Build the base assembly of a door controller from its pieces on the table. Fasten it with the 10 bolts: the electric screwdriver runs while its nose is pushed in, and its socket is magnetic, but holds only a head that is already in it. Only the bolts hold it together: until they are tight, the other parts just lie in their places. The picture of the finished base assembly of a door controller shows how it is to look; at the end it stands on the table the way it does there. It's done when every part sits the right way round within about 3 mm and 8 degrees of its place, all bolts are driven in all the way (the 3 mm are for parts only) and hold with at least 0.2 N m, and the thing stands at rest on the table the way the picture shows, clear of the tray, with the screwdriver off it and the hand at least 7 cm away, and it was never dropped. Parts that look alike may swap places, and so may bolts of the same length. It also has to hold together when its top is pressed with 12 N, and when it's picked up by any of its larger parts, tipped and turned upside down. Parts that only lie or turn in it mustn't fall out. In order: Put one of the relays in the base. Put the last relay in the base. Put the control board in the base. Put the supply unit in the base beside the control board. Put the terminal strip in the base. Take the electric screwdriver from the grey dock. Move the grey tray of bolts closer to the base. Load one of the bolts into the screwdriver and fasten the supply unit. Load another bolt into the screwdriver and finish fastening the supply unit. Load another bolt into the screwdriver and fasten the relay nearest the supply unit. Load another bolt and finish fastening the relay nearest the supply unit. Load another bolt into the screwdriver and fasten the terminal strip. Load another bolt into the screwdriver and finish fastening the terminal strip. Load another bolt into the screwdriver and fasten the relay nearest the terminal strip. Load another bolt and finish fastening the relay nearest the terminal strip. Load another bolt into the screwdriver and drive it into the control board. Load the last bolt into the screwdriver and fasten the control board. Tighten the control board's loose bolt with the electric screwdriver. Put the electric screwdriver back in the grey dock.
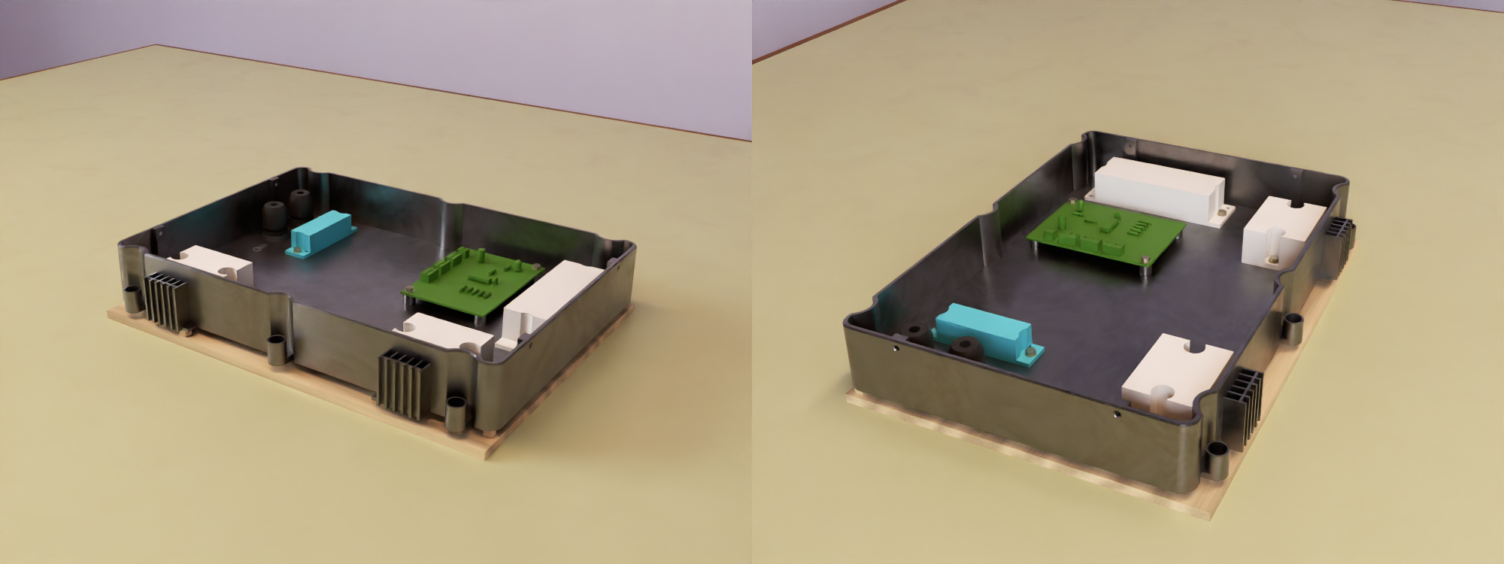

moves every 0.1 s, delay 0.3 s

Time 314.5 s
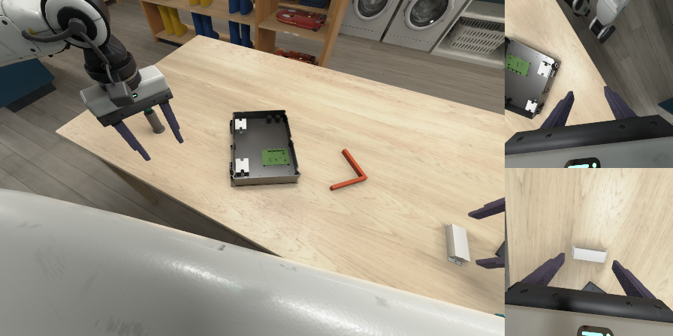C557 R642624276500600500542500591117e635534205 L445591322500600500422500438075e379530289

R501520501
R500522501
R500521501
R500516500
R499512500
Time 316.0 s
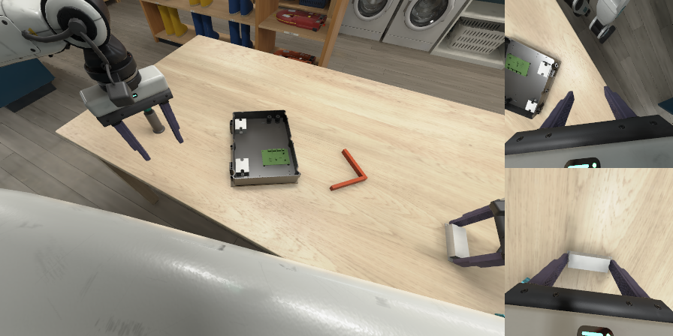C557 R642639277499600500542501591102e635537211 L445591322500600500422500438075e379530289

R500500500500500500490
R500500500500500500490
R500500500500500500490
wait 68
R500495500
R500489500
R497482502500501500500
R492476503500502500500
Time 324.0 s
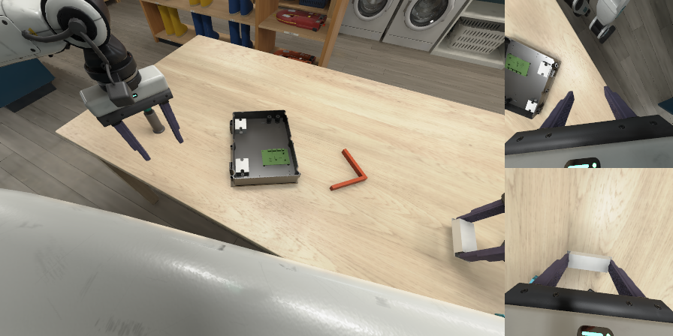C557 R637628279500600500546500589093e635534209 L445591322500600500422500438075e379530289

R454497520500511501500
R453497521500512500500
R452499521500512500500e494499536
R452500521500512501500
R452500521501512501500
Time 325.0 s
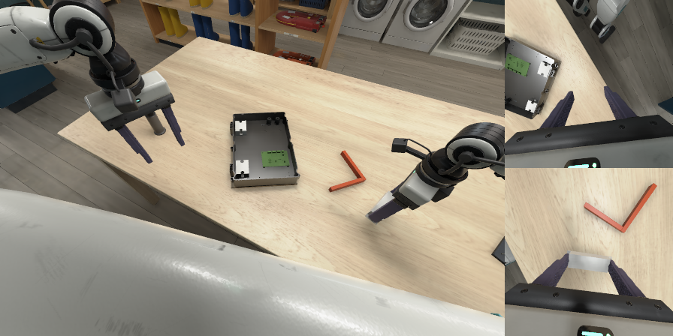C557 R584626302500600500580500560093e627536245 L445593322500600500422500438075e379530289

R453498522501512500500
R453497522500512501500
R453499521500512500500
R453499522501511500500
R453499521501511500500
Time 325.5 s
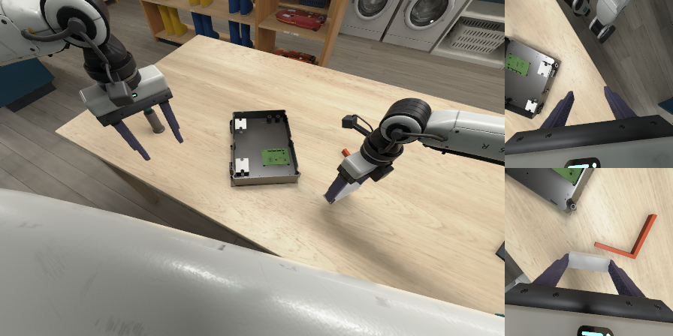C557 R561624313500600500591500542093e612536266 L445591322500600500422500438075e379530289

R453498520501512501500
R454497519501512501500e460500522
R458497518501510500500
R463498516501509500500
R472500512500507500500
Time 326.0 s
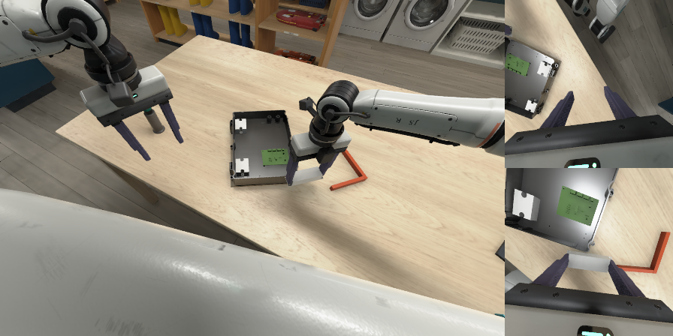C557 R535624324500600499598500520093e591539281 L445591322500600500422500438075e379530289

R482500507500504500500
R491500503501502501500
hold
hold
hold
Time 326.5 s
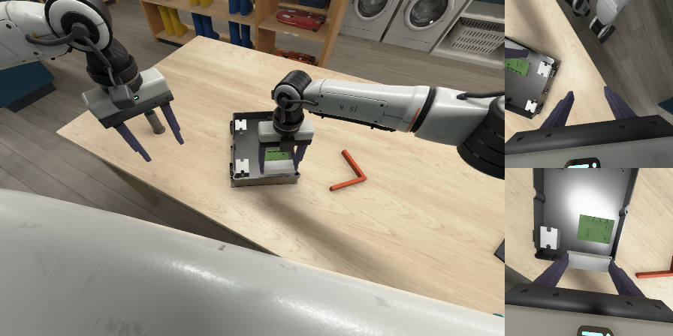C557 R519624331500600499600500507093e577540286 L445592322500600500422500438075e379530289

hold
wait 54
R500501501
R500502501
R500503501
R500505501
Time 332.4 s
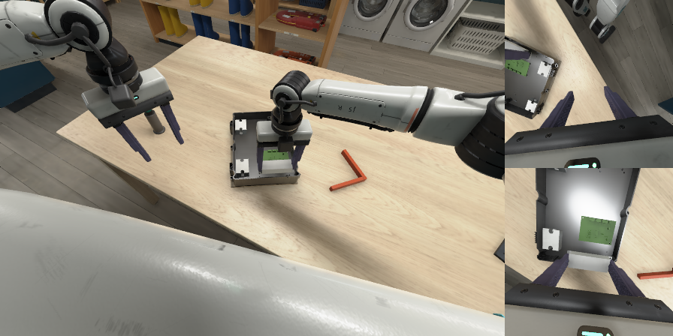C557 R519624331499600500600501506093e578541286 L445592322500600500422500438075e379530289

R500509500
R500513500
R500517501
R500517501
R500515500
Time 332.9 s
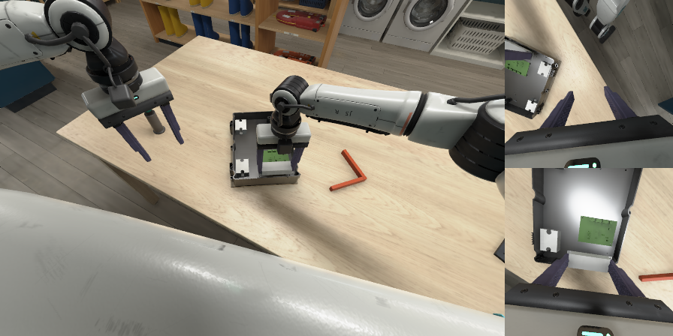C557 R519629332500600500600500506093e577543286 L445592322500600500422500438075e379530289

R500511500
R500508500
R500504500
R500502500
R500501500499500500500
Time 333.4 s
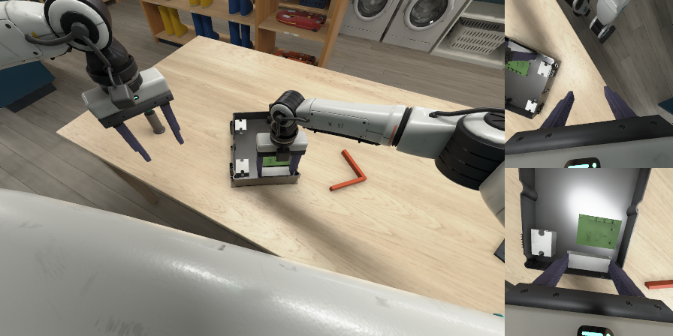C557 R519636332499600500600501506093e575547286 L445592322500600500422500438075e379530289

hold
hold
hold
hold
hold
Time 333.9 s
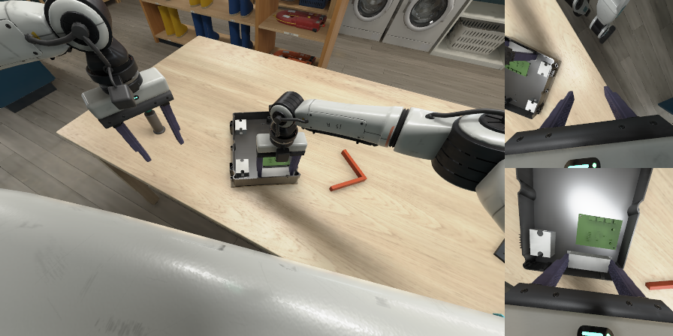C557 R519636332500600500600500506093e575547286 L445592322500600500422500438075e379530289

hold
hold
hold
hold
hold
hold
hold
hold
hold
hold
hold
hold
hold
hold
hold
hold
hold
hold
hold
hold
R500502500500500500500
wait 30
R500502500500500500514
R500502500500500500509
hold
hold
hold
hold
hold
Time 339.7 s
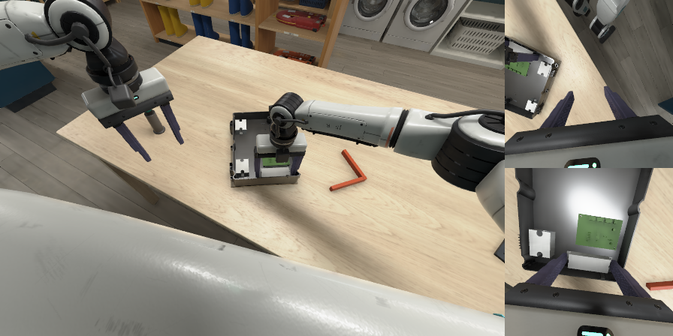C557 R519637332500600500600500506102e575548286 L445592322500600500422500438075e379530289

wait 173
R500497500
R501493500
R501485500
R501477500500500500460
R505473497500499500460
R512474491499499500460
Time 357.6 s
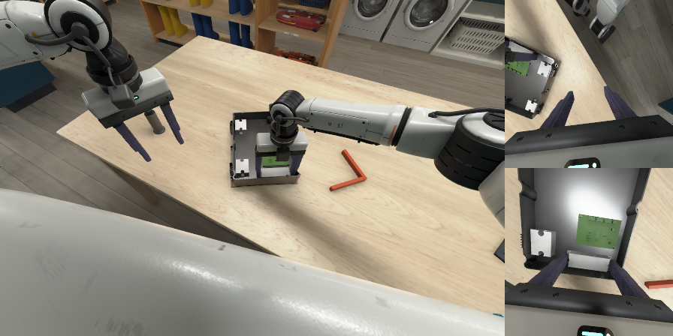C557 R520633332500600500600500506102e576546286 L445592322500600500422500438075e379530289

R521481484499498501500
R530490477499496501500
R536497473499496501460
R539501471498496501477
R541503471498495502500
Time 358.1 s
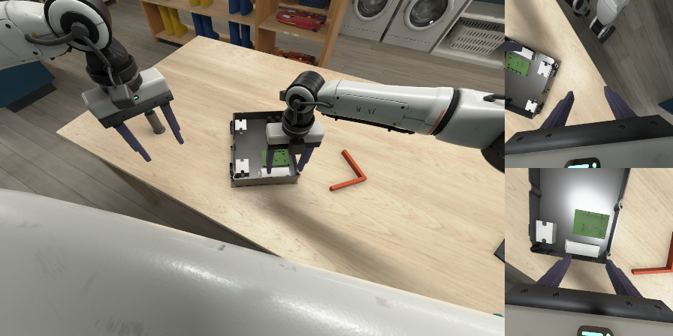C557 R528622325499600500599501510064e589539282 L445592322500600500422500438075e379530289

R541503472498495502500
R542503472498495501500
R543502472498495501500
R543501471498495501500e533494462
R542501469499496501500 Le500500500
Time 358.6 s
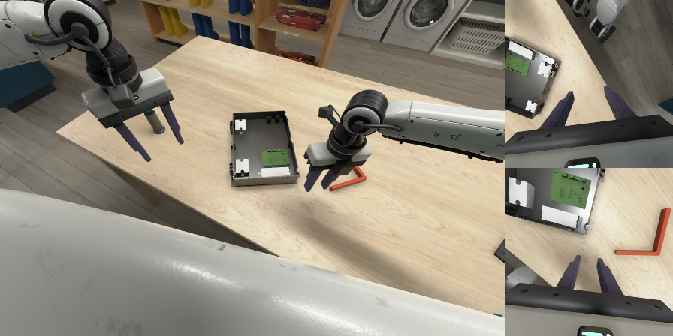C557 R550623310496600498598505519041e612538267 L445592322500600500422500438075e379530289

R541501470499496501500
R541501471498495502500
R541499472498495502500e519493456
R541500471498495501500 Le500500500
R541500472499496501500
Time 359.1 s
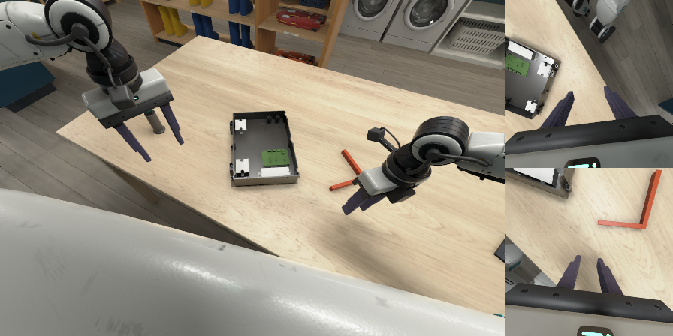C557 R574623293493600496596508527041e628536243 L445592322500600500422500438075e379530289

R541500470499496501500
R541499471499495501500
R541503472499495501500
R540503473499496502500
R540503472499496502500
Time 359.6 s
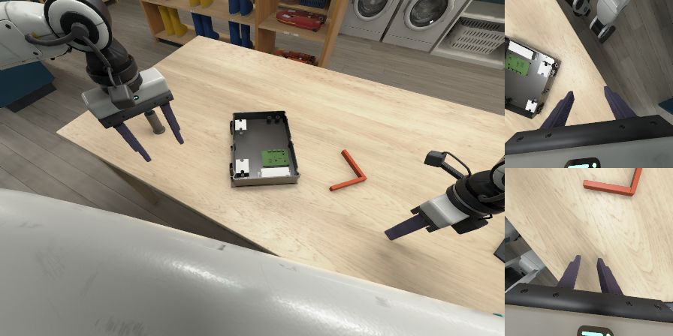C557 R596623277490599494593512536041e635535216 L445592322500600500422500438075e379530289

R540502471499495501500
R539501470499495501500
R540501470499495501500
R541501471499495502500e493501474
R541501472500495502500
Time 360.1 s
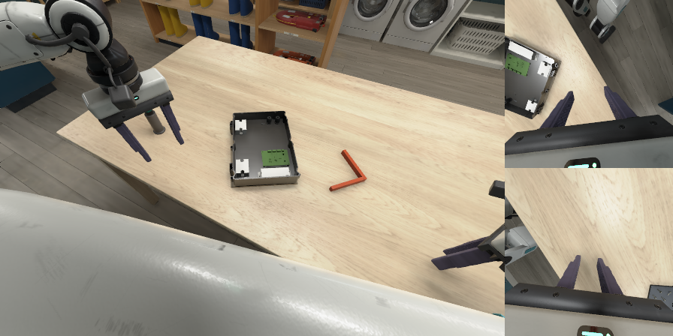C557 R618625261487599492589515543041e633534196 L445592322500600500422500438075e379530289

R541501472500496501500
R540501471499496501500
R539501471499495501500e496501490
R536501473499495501500 Le500496500
R532502476499496501500e498502496
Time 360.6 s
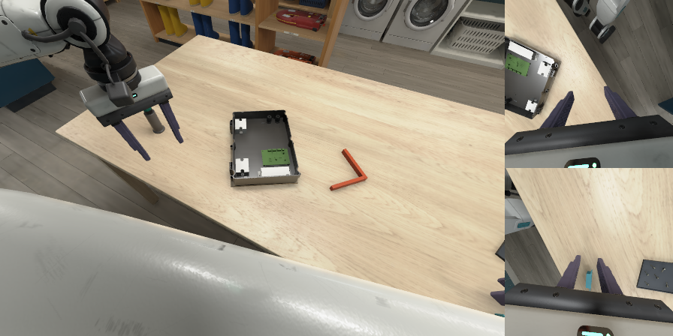C557 R641624245484598490584519551041e630532184 L445591322500600500422500438075e379530289

R524502482 Le500498500
R515500489500498500500e499503498
R508499495 Le500497500
Re500503500
Le500498500
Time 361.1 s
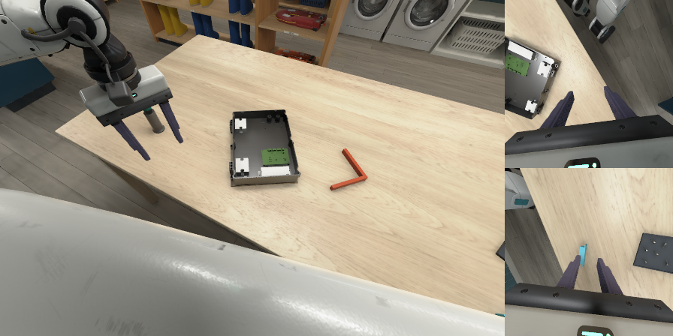C557 R655624234482598489580521556041e629532182 L445591322500600500422500438075e379530289

Re500503500
hold
hold
hold
hold
